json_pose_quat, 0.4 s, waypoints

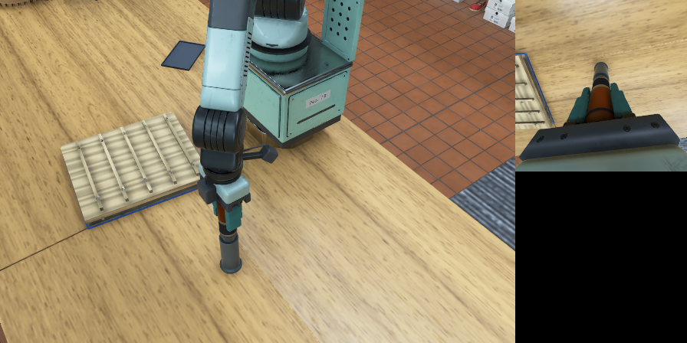R 362 301 169, 0 0 -100, 0 100 0, 35. Camera 645 818 912, -39 -57 -73, -82 57 -1
{"arm": {"position": [0.362, 0.301, 0.169], "rotation": [0.001, 0.001, -1.000, 0.000], "gripper": 0.035}}

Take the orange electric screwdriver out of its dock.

{"arm": {"position": [0.362, 0.301, 0.186], "rotation": [0.001, 0.002, -1.000, -0.001], "gripper": 0.000}}
